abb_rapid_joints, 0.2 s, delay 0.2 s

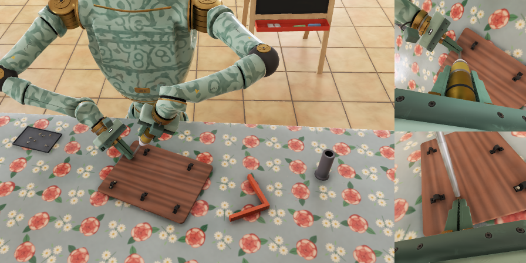R joints 75 39 -104 118 32 -36 -127, 428 -1 25, 32 69 -64, 91 -42 0, 2. L joints 101 39 -94 102 136 -81 80, 468 84 171, -20 -44 -87, -5 90 -44, 37. Torso joints 258. Base. Camera 1279 308 1012, -70 -6 -71, -8 100 -1
T_ROB_R: MoveAbsJ [74.5,38.8,-104.1,117.7,31.9,-35.7,-127.3], vmax, fine, tool0;
T_ROB_R: g_MoveTo 1.6;
T_ROB_L: MoveAbsJ [101.3,39.3,-94.3,101.6,136.4,-81.1,80.3], vmax, fine, tool0;
T_ROB_L: g_MoveTo 36.9;
Set_torso [257.8];
Set_base [0.0,0.0,0.0];

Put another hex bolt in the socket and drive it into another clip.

T_ROB_R: MoveAbsJ [74.5,38.6,-104.5,117.4,32.2,-35.9,-127.3], vmax, fine, tool0;
T_ROB_R: g_MoveTo 0.1;
T_ROB_L: MoveAbsJ [101.2,39.2,-94.3,101.7,136.3,-81.0,80.3], vmax, fine, tool0;
T_ROB_L: g_MoveTo 26.9;
Set_base [0.0,-0.1,0.0];
